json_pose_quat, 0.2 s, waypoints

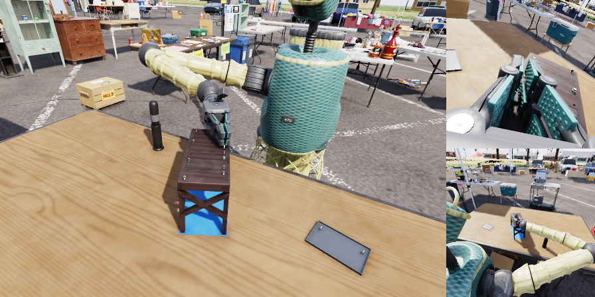R 684 -96 225, 74 64 -22, 65 -76 1, 6. Base. Camera 1244 162 564, -77 -36 -53, -45 89 5
{"arm": {"position": [0.684, -0.096, 0.225], "rotation": [0.215, -0.732, -0.276, -0.585], "gripper": 0.006}, "base": [0.000, 0.000, 0.000]}

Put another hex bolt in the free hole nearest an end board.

{"arm": {"position": [0.684, -0.095, 0.224], "gripper": 0.005}}
